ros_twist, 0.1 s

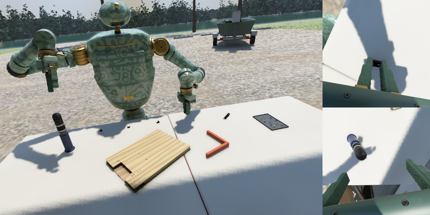R 439 -290 324, 42 0 -91, 75 56 35, 110. L 349 327 54, 0 0 -100, 93 36 0, 15. Base. Camera 1225 81 534, -89 10 -44, 16 98 -9

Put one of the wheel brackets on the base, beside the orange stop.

right_twist: {linear: {x: 0.000, y: 0.000, z: 0.000}, angular: {x: 0.00, y: 0.00, z: 0.00}}
right_gripper: {position: 0.110}
left_twist: {linear: {x: 0.164, y: -0.072, z: 0.085}, angular: {x: 0.00, y: 0.03, z: 1.24}}
left_gripper: {position: 0.000}
cmd_vel: {linear: {x: 0.000, y: 0.000}, angular: {z: 0.00}}
